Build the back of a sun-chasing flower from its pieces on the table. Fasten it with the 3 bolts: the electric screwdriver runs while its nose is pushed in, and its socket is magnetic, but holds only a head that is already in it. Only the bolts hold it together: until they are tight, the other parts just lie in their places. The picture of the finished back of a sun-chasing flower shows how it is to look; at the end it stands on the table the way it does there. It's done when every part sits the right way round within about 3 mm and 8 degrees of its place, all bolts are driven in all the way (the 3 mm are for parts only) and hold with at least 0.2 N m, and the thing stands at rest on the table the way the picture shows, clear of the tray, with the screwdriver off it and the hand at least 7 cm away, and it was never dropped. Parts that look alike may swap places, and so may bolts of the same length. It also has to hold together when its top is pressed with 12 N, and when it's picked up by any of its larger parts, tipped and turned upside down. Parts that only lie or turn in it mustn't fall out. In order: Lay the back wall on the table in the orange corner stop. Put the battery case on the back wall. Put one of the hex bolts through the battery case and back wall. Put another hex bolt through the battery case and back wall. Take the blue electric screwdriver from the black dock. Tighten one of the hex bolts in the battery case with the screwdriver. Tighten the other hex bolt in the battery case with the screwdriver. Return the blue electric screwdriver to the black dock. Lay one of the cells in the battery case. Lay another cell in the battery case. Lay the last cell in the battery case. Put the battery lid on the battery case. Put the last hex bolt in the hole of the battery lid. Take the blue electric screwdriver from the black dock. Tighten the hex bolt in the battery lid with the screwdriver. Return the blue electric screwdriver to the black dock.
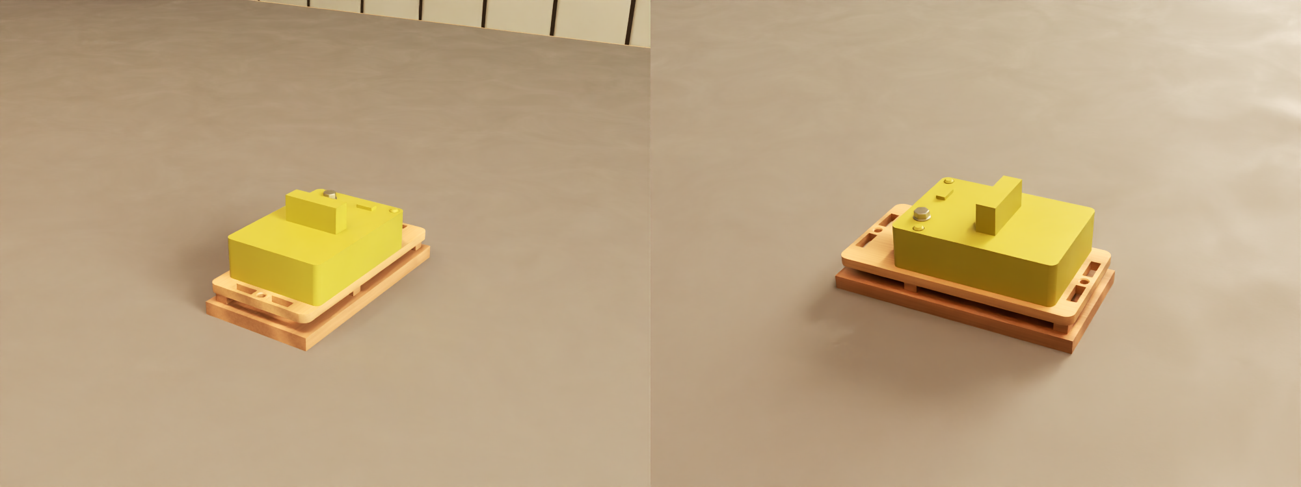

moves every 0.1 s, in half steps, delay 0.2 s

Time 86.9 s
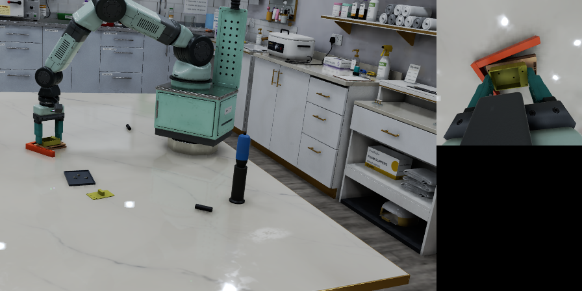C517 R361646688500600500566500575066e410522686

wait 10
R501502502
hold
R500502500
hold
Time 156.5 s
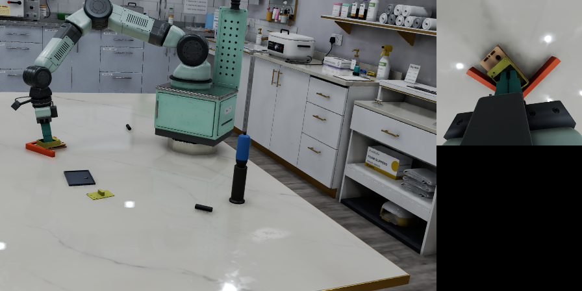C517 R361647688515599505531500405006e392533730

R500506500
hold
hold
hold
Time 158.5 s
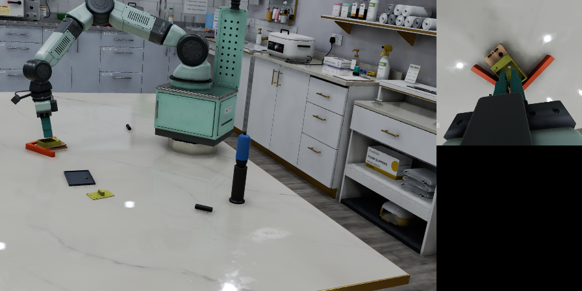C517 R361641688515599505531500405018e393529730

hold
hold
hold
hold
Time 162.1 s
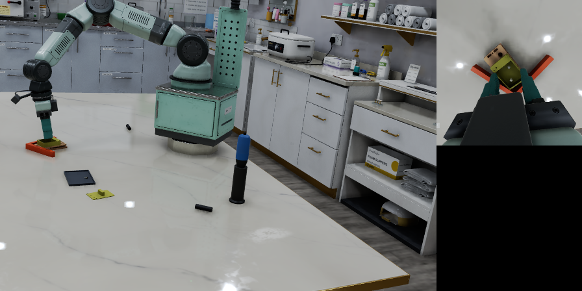C517 R361641688515599505531500405044e393529730

hold
hold
hold
hold
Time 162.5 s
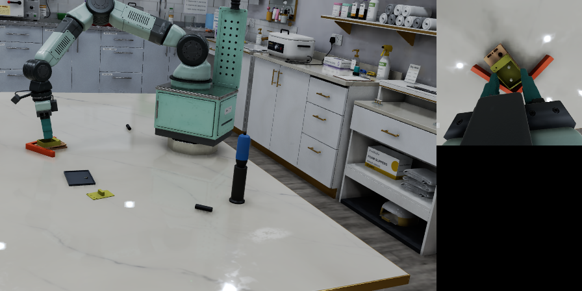C517 R361641688515599505531500405044e393529730

hold
hold
hold
hold
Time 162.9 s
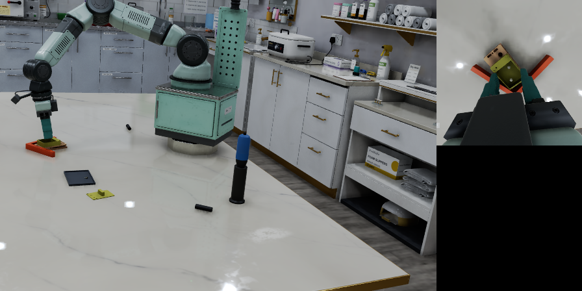C517 R361641688515599505531500405044e393529730

hold
hold
hold
hold
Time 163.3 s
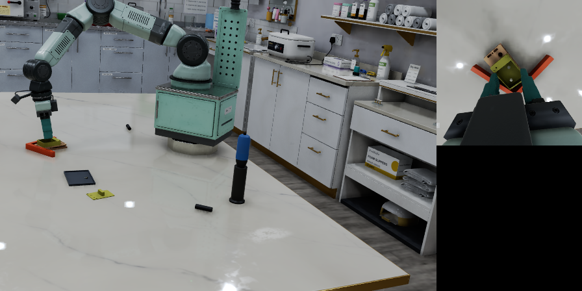C517 R361641688515599505531500405044e393529730

hold
hold
hold
hold
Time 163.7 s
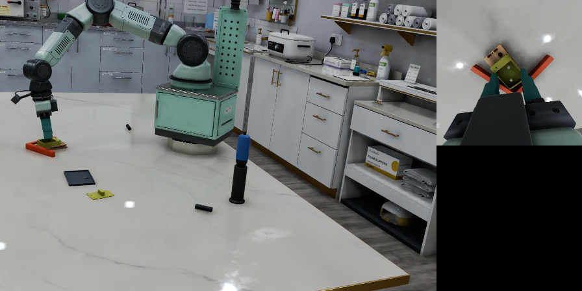C517 R361641688515599505531500405044e393529730

hold
hold
hold
hold
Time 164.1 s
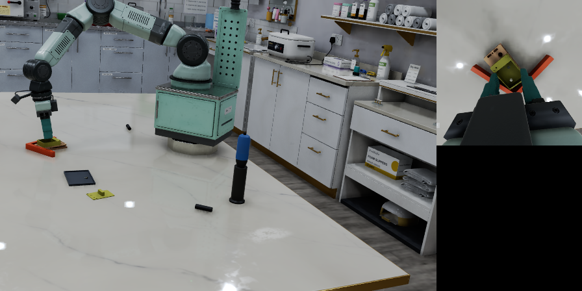C517 R361641688515599505531500405044e393529730

hold
hold
hold
hold
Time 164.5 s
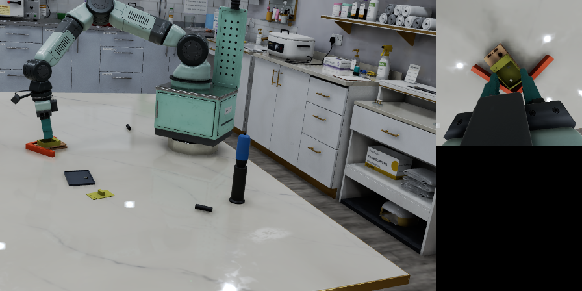C517 R361641688515599505531500405044e393529730

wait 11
R500498500
R502492499
R508484493
R521476478
R534470462
R547464451501500502500
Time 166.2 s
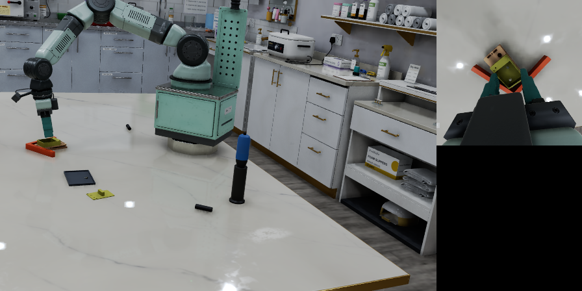C517 R363638686515599505531500405044e394526729

R559460439499500503500
R570464433499500503500
R575468429
R573470429499500503500
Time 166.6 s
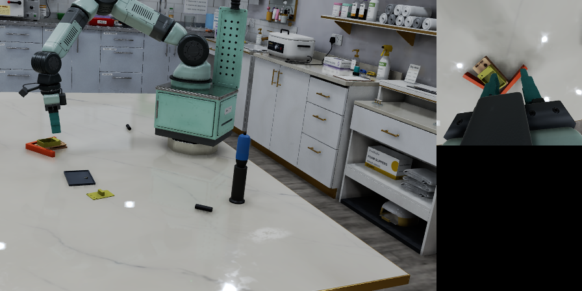C517 R373631675513599504531500405044e397519724

R575468429499500503514
R579468435
R582470441
R582472441498500501500
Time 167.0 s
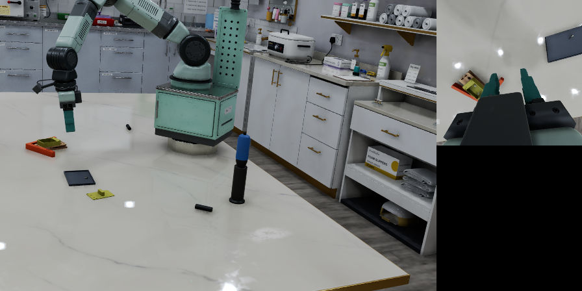C517 R391624659511599504531500405052e405509712

R583474438499500503500
R587474437499500503500e536478455
R584476440
R587478443498500501500
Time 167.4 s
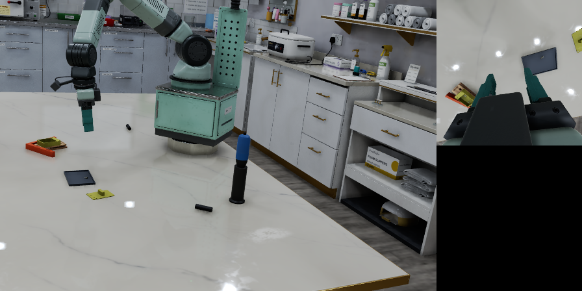C517 R407618648510599504531500405058e412504704

R586476446499500503500
R585478448
R588478447
R588480451499500503500
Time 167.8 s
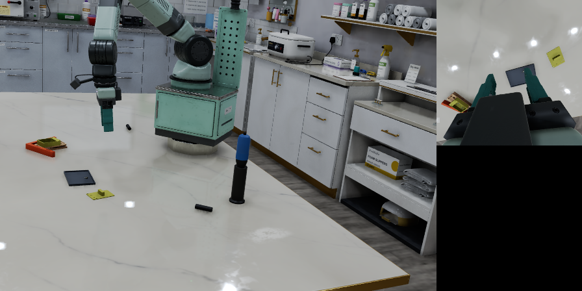C517 R428613634508600503531500405058e422499693

R590478457
R590476461499500503500
R591476463
R596476465
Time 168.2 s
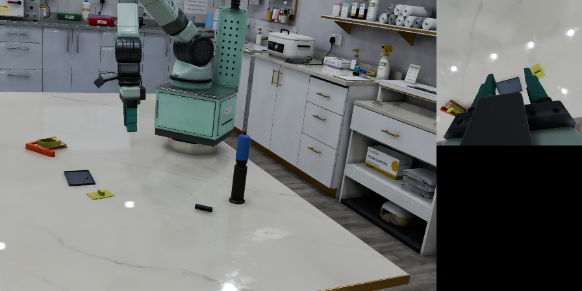C517 R444609626507600502531500405058e430497686

R599476468499500503500
R602478469
R598482471
R596484472499500503500
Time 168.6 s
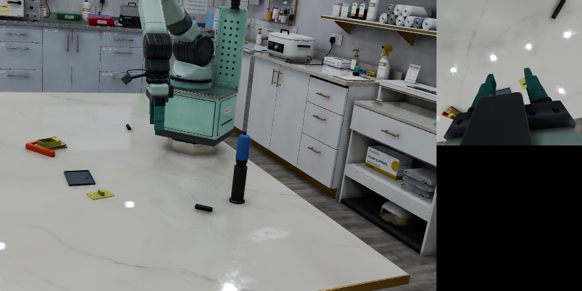C517 R468603618505600502530500405058e444494678

R599482473
R600480475
R598482480
R600484481499500503500
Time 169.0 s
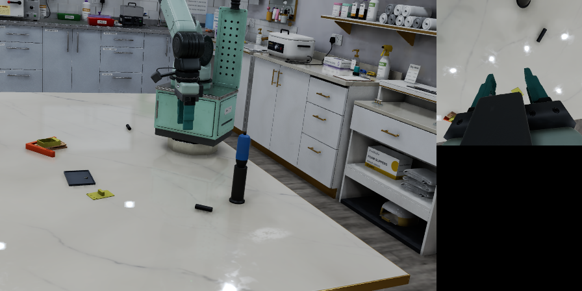C517 R489599612503600501530500405058e456494671

R601484483
R602484485499500503500
R599486488e553516476
R589492492499500503500
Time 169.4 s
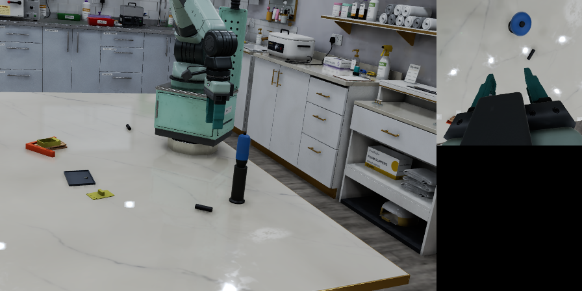C517 R510596609501600501530500405058e469496666

R573496494
R555496497
R530500499
hold
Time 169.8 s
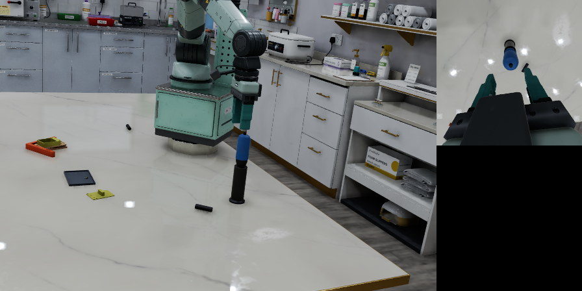C517 R526594608500600501530501405058e478499663

R502500499
hold
hold
hold
hold
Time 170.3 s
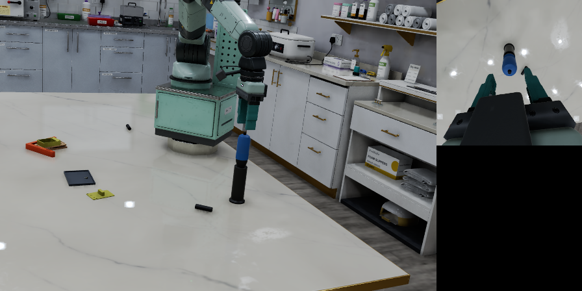C517 R527594608500600500530500405058e479499662

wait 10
R500502500
R500510500
R499520498
R499532498
R499542498
R502544499
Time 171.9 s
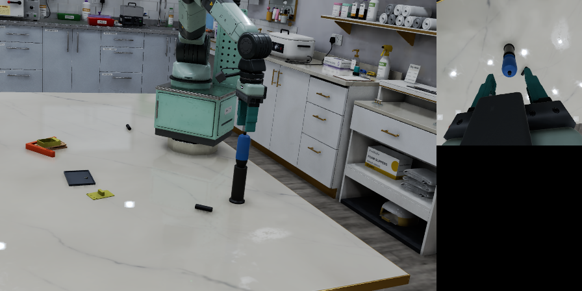C517 R527597607500600500530500405058e479501661

R502542499
R502540499
R499540498
R500538500
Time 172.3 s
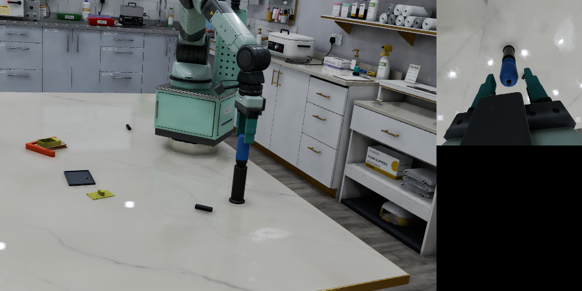C517 R527607607500600501530501405058e481506658

R499538503
R501530502
R501518502
R500508500
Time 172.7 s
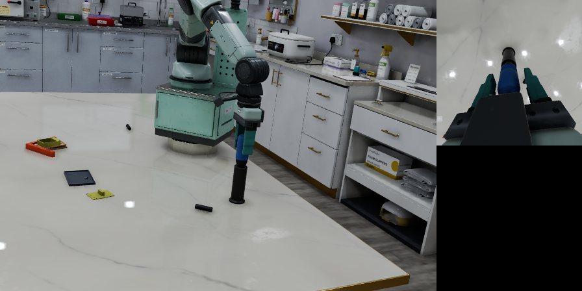C517 R527615607500600501530500405058e482509655

R500502500
hold
R500500500500500500460
R500500500500500500460
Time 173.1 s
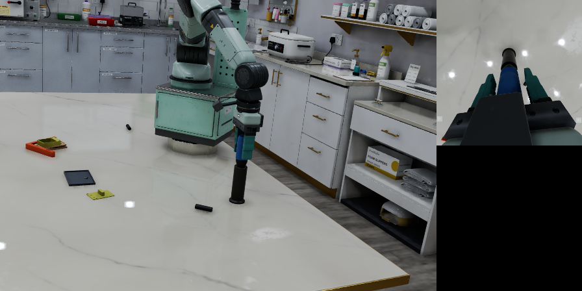C517 R527616607500600500530500405058e482510655

R500500500500500500460
R500500500500500500460
R500500500500500500463
hold
hold
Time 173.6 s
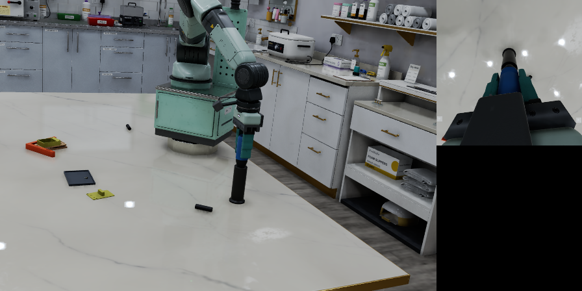C517 R527616607500600501530501405037e482510655

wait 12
R500496500
R497492499
R497478499
R499460498
R500434500
R498416501
R497400503
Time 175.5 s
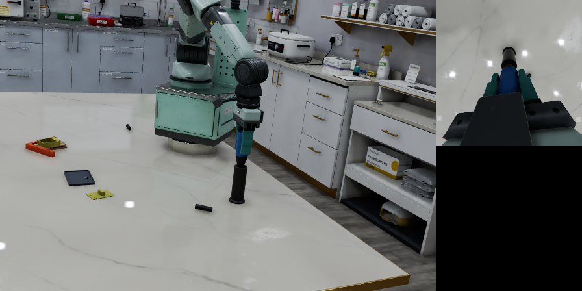C517 R527611607500600501530501405037e481506658

R498400505
R485408506500502500500
R467426505500506500500
R442450502500510500500
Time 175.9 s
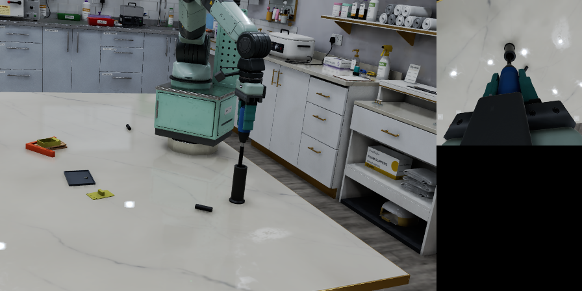C517 R527593608500600500530500405037e479498664

R420470500500514500500e455478527
R405488500500516500500
R396496504500518500500
R398498509500518500500
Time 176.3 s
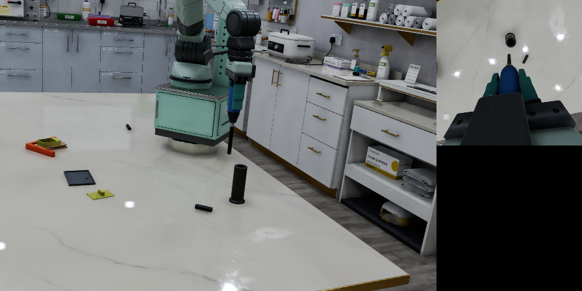C517 R516581608500600500524500403037e472491670

R398498515501520502500
R402502518501518502500
R397504518500518500500
R398506520500518500500
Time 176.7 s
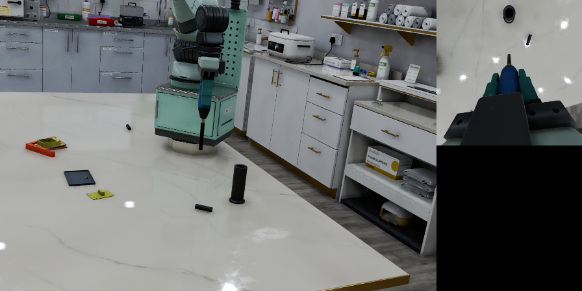C517 R491581611500600500509500400037e461486679

R396504525501518502500
R398506531500518500500
R397506533500518500500
R400506534500518500500
